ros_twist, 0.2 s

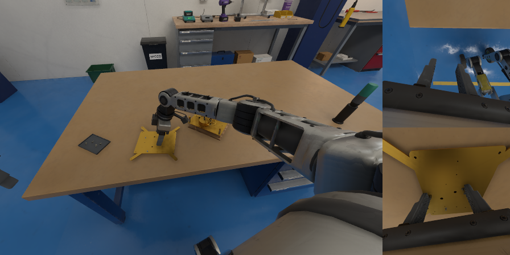R 568 -81 23, 8 32 -94, -97 24 0, 70. L 423 300 199, 0 0 -100, -46 -89 0, 40. Base. Head -25 45. Camera 114 -34 512, 64 -30 -71, -42 -91 0

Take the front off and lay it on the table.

right_twist: {linear: {x: 0.001, y: 0.001, z: -0.020}, angular: {x: 0.00, y: 0.00, z: 0.00}}
right_gripper: {position: 0.061}
left_twist: {linear: {x: 0.000, y: 0.000, z: 0.000}, angular: {x: 0.00, y: 0.00, z: 0.00}}
left_gripper: {position: 0.040}
cmd_vel: {linear: {x: 0.000, y: 0.000}, angular: {z: 0.00}}
head: {pan: 0.00, tilt: 0.00}
